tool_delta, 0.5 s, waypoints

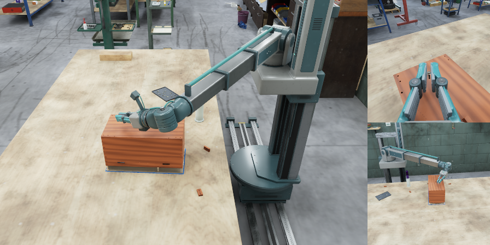R -241 673 1070, -79 30 54, 55 -6 83, 6. Base. Camera 899, 0 55 84, 100 0 0

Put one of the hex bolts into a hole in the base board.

R479449485502518507494 B500500500
